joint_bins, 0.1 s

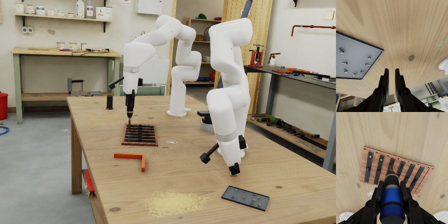R joints 76 23 -41 101 16 63 30, 477 30 181, 0 -1 -100, 0 -100 1, 31. L joints 23 17 -73 137 2 59 -67, 236 609 79, -41 -14 -90, -18 -96 23, 12. Camera 874 1490 560, -37 -89 -27, -93 36 7

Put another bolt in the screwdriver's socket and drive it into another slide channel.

128 128 128 128 128 128 128 0 117 140 132 124 130 123 133 34
